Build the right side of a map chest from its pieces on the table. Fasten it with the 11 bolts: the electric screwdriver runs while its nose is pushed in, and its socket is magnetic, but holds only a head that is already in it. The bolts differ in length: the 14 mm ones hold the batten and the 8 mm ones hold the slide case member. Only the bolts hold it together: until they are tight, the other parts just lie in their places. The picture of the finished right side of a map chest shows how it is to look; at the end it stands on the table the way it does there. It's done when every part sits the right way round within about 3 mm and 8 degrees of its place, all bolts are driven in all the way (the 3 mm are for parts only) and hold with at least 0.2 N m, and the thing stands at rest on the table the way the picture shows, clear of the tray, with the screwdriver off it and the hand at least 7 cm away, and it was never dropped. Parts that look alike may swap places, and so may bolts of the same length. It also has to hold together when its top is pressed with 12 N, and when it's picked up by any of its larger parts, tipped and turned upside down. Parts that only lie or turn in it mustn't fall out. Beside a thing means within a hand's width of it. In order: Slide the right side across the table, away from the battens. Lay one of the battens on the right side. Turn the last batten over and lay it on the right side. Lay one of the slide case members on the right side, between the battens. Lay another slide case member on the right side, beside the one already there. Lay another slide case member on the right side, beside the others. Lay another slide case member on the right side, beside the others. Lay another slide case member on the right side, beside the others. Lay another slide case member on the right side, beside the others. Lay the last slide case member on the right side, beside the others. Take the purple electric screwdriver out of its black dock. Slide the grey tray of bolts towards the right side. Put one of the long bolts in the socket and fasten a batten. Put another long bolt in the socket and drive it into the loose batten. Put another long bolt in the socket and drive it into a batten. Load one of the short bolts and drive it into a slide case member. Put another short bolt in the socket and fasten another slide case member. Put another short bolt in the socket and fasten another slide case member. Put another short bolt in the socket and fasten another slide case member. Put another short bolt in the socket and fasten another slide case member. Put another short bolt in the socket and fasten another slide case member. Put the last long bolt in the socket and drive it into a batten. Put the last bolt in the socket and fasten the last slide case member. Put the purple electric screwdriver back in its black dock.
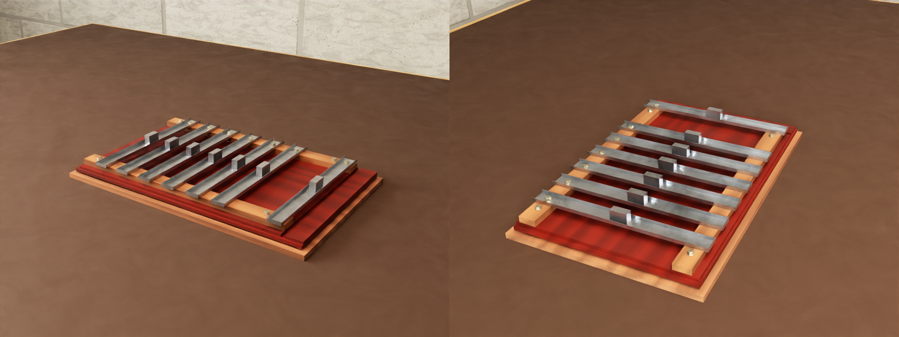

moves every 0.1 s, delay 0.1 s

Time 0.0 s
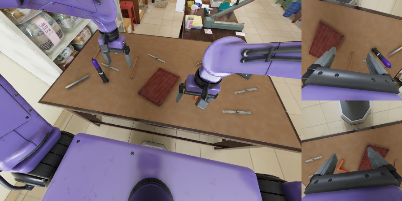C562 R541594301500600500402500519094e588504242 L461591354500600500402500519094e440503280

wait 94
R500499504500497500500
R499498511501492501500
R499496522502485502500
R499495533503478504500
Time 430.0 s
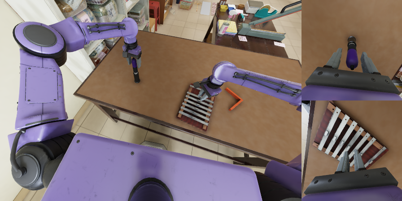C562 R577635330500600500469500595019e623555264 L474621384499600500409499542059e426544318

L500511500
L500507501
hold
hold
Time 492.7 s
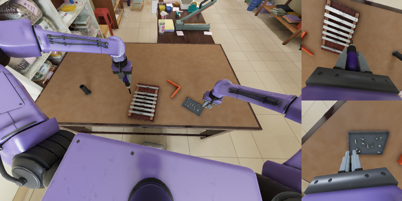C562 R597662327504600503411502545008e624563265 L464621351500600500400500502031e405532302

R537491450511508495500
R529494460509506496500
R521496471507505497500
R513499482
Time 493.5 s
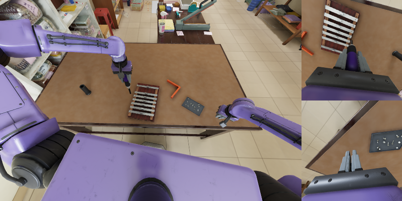C562 R611659309511598517416500554008e634569229 L464621351500600500400500502031e405532302

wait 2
B500500502
R497500503501499500500 L496499499500499500500 B500500512
R491500511501497500500 L487499496500497500500 B500500530
R481499522500494500500 L473499492500494500500 B500500548
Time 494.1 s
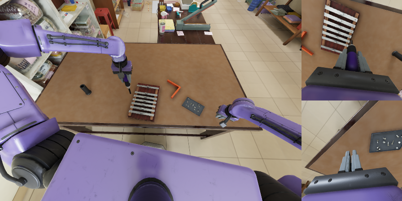C562 R611660309511598517416500554008e634569230 L464621351500600500400500502031e404532302

R473498530500492499500e494483546 L463500489500492499500 B500500558
R473498529500493499500 L464500489500492499500 B500500558
R482499518500495500500 B500500548
R500500500500500501500 L500498498500500501500 B500500529
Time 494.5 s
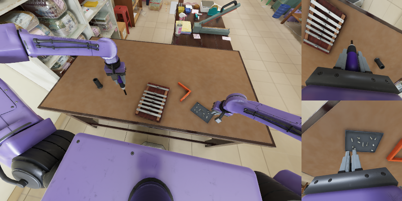C562 R605660316511598518412501548008e633564242 L455622348501600501400501494031e397533296

R517500482500504501500 L522497505500505501500
R527501471501507501500 L537497509500508501500e527497521
R526501471501507500500 L537498510500508501500
R517501478500506500500 L526499507
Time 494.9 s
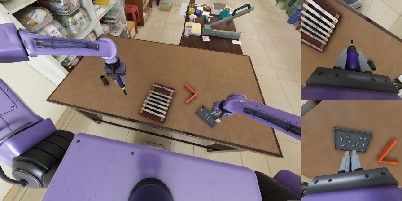C562 R607659314511598518413500550008e634566238 L457621349500600500400500497031e400532298

R508499488 L512500504
L504500502500501499500
hold
hold
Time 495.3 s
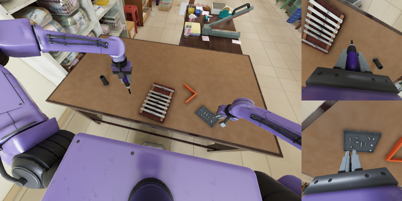C562 R611659309511598518416500554008e635569229 L464621351500600500400500501031e405532302

R501501499
R501500499
hold
hold
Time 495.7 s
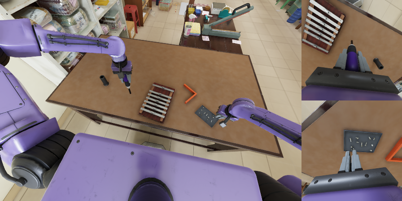C562 R611659309511598517416500554008e634569229 L464621351500600500400500502031e405532302

hold
hold
hold
hold
hold
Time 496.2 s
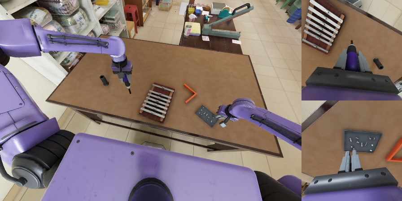C562 R611659308512598517416500554008e634569229 L464621351500600500400500502031e405532302

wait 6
R500500500500500500506
R499507500
R498516500500500500497
R497528500
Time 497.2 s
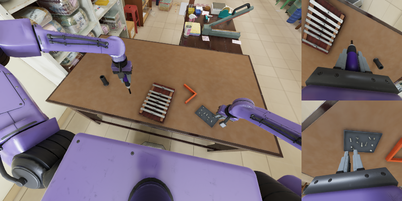C562 R611660309512598517416500554014e634569230 L464621351500600500400500502031e405532302

R498537500
R499536500
R500530499
R501519499
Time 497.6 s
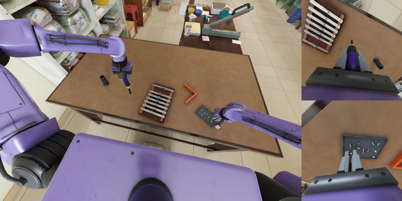C562 R610671309512598517416501554011e634568237 L464621351500600500400500502031e405532302

hold
R500503499
hold
hold
hold
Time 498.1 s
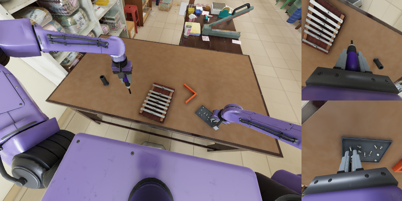C562 R611675308512598517416500554011e633568240 L464621351500600500400500502031e405532302

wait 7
R500502499
R500504499501501500500
R500506499501502500500
R501508499
R501508499
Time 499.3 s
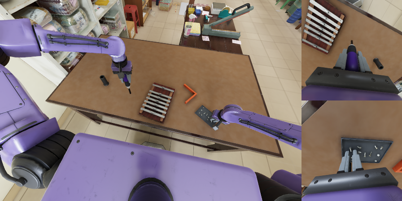C562 R611676308512598518416500555011e633568241 L464621351500600500400500502031e405532302

R501507499
R500504499
hold
hold
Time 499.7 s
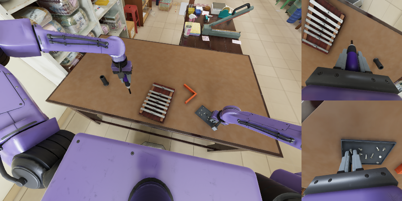C562 R611678308512598518417500556011e633569242 L464621351500600500400500502031e405532302

hold
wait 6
R500501500500500500489
hold
hold
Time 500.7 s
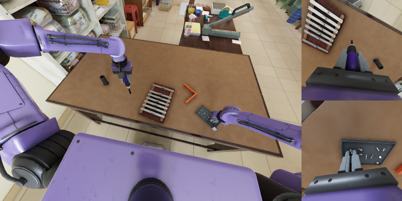C562 R611678308512598518417500555002e633569242 L464621351500600500400500502031e405532302

hold
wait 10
R500500500 L502499500
R500498500 L506499499500499498500
R498495501500502501500 L512500499499498496500
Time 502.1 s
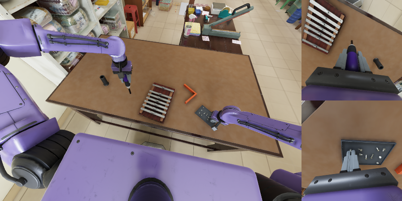C562 R611678308512598518417500555002e633569242 L464621351500600500400500502031e405532302

R494492504500505503500 L520502498498496493500
R486490508500509506500 L528504497497495490500
R474489514500515511500 L537505498496493487500
R463490520500521515500 L543506498495492485500e507513513
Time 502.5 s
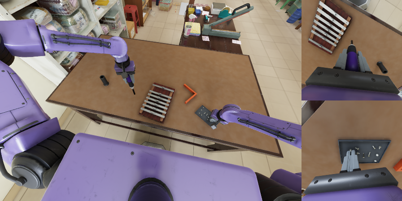C562 R608676309509598517420497560002e633568242 L471622351508600498400508497031e406533304

R453493524499527519500 L548508497495492484500
R446496527498531522500e490500533 L550509496494492484500
R441496529496533523500 L551510495494492484500
R439497530494534524500 L551510495493492484500
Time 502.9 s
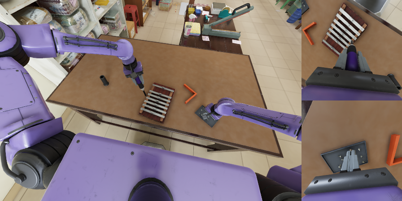C562 R593674317494599515444484581002e631566251 L486625350525597493404524488031e409536308

R438497531493534524500e483506538 L552510495493492483500e512522516
R438498532491534524500 L552511495493492483500
R438498533490534524500 L552513495493492483500
R441497532488532523500e480514531 L551515496492492484500
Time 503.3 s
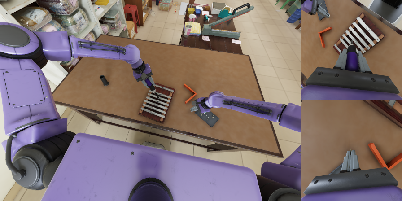C562 R573673327474596513483482597002e625568263 L503629348542590489411539477031e414542313

R447496528488529520500 L549517496492493485500
R456496523489523517500 L545518496493494487500
R467496519492517513500 L538517495494495489500
R478498513494512509500 L529516495496496492500
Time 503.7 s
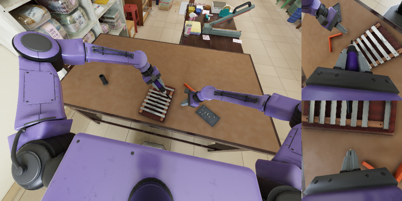C562 R557669336457590512516495599002e619569273 L518632347557581485420550467031e420550318

R488499507 L519513496
L511508497499499497500
L505504498
hold
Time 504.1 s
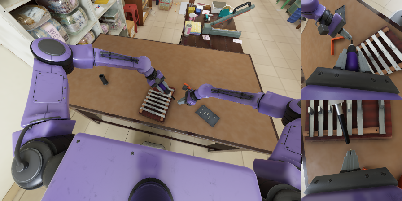C562 R552669339453587512524500597002e616571276 L524636346561577485424553463031e424555321

hold
hold
hold
hold
hold
hold
L500499500
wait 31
R498499500
R495498500
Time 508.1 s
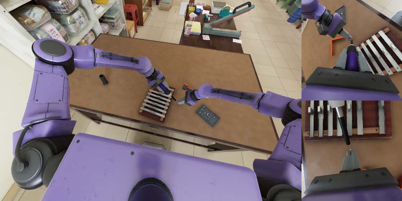C562 R552669339453587512524500597002e616571276 L525637346562577485424553463031e424556321

R492495500
R490493500
R490492500
R491493500
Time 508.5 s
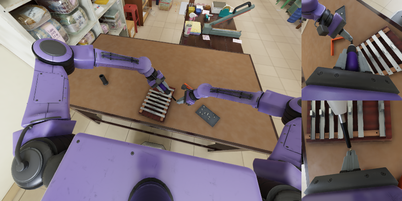C562 R550667339453587512524500597002e615570277 L525637346562577485424553463031e424556321

R494494500
hold
R499497501
R499498502
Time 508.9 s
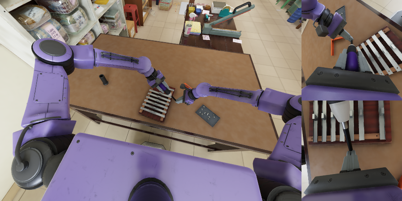C562 R548666339453588512524500597002e615568278 L525637346562577485424553463031e424556321

R498499502
R497500501
R497499499
R498499498
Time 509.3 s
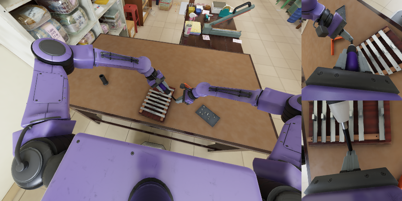C562 R548666339453588511524500597002e614568278 L524637346562577485424553463031e424556321

R499498497
R500497497
R501496499
R502496500
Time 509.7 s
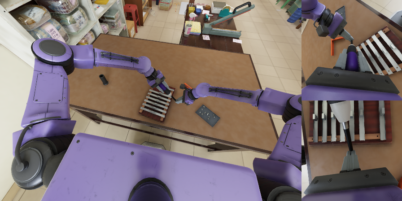C562 R548666339453588512524500597002e614568278 L525637346562577484424553463031e424556321

R501497502
R500499504
R499500504
R498501503
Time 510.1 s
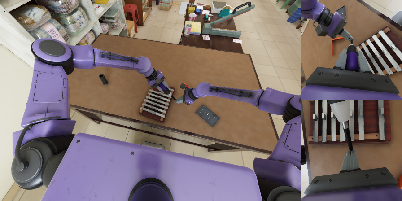C562 R549665339453588511524500597002e615568278 L525637346562577485424554463031e423556321

R497501500
R497501498
R497500496
R499499496
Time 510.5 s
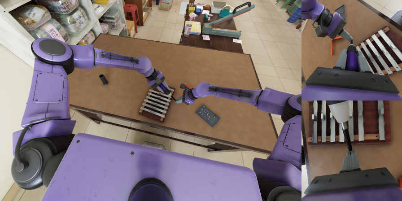C562 R548666339453588512524500597002e614568279 L524637346561578485424553463031e424555321

R500498498
R501497501 L501499500501501498500
L501499500508509497500
R499498502 L501499500517519495500
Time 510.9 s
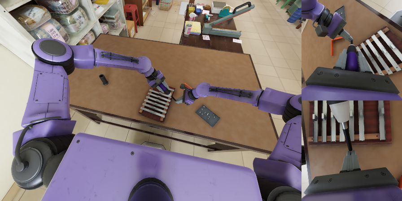C562 R548666339453588512524500597002e614568278 L524637346561577484424553464031e424556321

L501499499526531493500
L501499499532540491500
L502500499536545490500
L502500499537546489500e489527500
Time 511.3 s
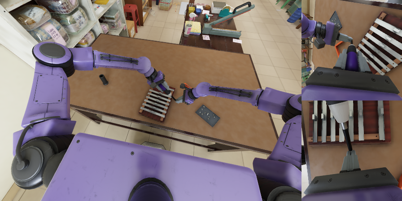C562 R548666339453588511524500597002e614568278 L525636346562577485423563507031e422558321

L501500500534543490500
L501499500529537491500
L500498500519525494500
L501499500510513496500
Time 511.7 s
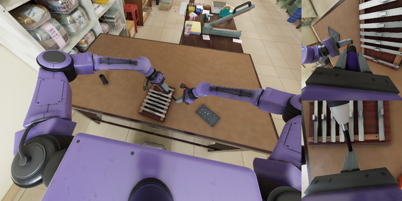C562 R548665339453588512524500597000e614567278 L525636346562577485445557561031e419565321

L501499499
hold
hold
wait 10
R499500500500500500515
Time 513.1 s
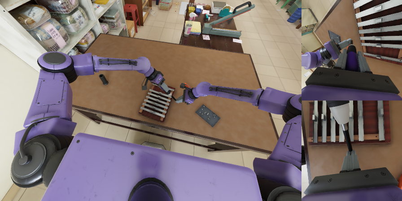C562 R548665339453588512524500597002e614567278 L525636346563577485451554568031e418567321

R499500500500500500509
hold
hold
hold
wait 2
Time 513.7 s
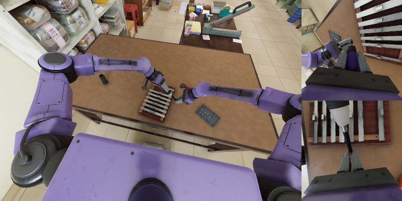C562 R548665340453588512524500597011e614567278 L525636346563576485451554568031e418567321

hold
L499498500
R502502499 L497495501
R504504498 L494492501
R506506497 L488488500501500501500
R504505497500500500495 L482487497501500504500
R498502499 L474485495502500508500
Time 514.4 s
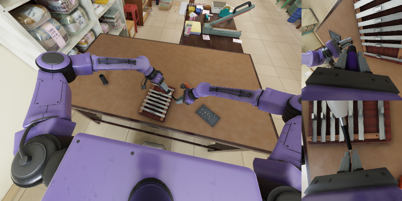C562 R549666339453588512524500597011e614568278 L524634346563576485451554568031e417566320

R489498501500499499500e494498506 L467484491503500512500e484474491
R477494503500499497500 L462484486504500516500
R465491504499499496500 L458485480505500520500
R454488505499498494500e466483528 L457488475505500522500
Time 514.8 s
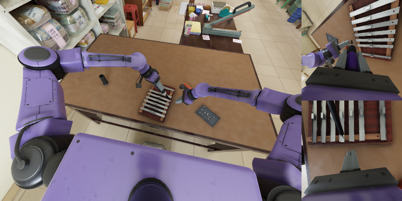C562 R547667339454588511524500597001e613569280 L514630344554583487445546570031e412559317

R446486507499498494500 L457490473506500523500
R441486508499498493500 L458492473506500523500
R440488508499498493500e447485529 L459494474506500523500e499468486
R444489508499498494500 L460497476505500522500
